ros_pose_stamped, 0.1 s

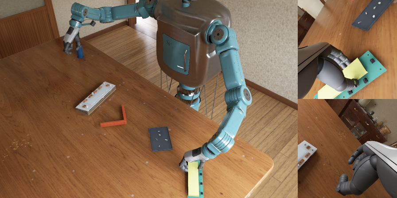R 570 -340 249, 0 0 -100, 97 23 0, 19, tips 17 23 106, 17 70 108, 6 43 74. L 519 481 22, -7 3 -100, -68 73 6, 37, tips 15 -19 124, 21 -71 125, 4 -72 125. Base. Camera 1155 927 1044, -51 -57 -64, -75 67 -1
right_pose: {position: {x: 0.5696, y: -0.3397, z: 0.2489}, orientation: {x: -0.622, y: -0.783, z: 0.001, w: 0.001}}
right_gripper: {position: 0.0186}
right_thumb: {thumb_x: 0.0169, thumb_y: 0.0233, thumb_z: 0.1063}
right_index: {index_x: 0.0168, index_y: 0.0704, index_z: 0.1076}
right_middle: {middle_x: 0.0062, middle_y: 0.0434, middle_z: 0.0742}
left_pose: {position: {x: 0.5187, y: 0.4815, z: 0.0222}, orientation: {x: 0.369, y: -0.929, z: -0.025, w: 0.026}}
left_gripper: {position: 0.0370}
left_thumb: {thumb_x: 0.0152, thumb_y: -0.0195, thumb_z: 0.1244}
left_index: {index_x: 0.0209, index_y: -0.0711, index_z: 0.1254}
left_middle: {middle_x: 0.0042, middle_y: -0.0719, middle_z: 0.1251}
base: {forward: 0.0000, left: 0.0000, turn_left: 0.000}

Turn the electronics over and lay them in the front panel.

right_pose: {position: {x: 0.5698, y: -0.3396, z: 0.2489}, orientation: {x: -0.623, y: -0.782, z: 0.001, w: 0.002}}
right_gripper: {position: 0.0187}
right_thumb: {thumb_x: 0.0168, thumb_y: 0.0231, thumb_z: 0.1063}
right_index: {index_x: 0.0167, index_y: 0.0704, index_z: 0.1076}
right_middle: {middle_x: 0.0061, middle_y: 0.0437, middle_z: 0.0734}
left_pose: {position: {x: 0.5187, y: 0.4814, z: 0.0247}, orientation: {x: 0.369, y: -0.929, z: -0.024, w: 0.026}}
left_gripper: {position: 0.0224}
left_thumb: {thumb_x: 0.0172, thumb_y: -0.0410, thumb_z: 0.1194}
left_index: {index_x: 0.0209, index_y: -0.0577, index_z: 0.1225}
left_middle: {middle_x: 0.0042, middle_y: -0.0649, middle_z: 0.1232}
base: {forward: 0.0000, left: -0.0002, turn_left: 0.000}
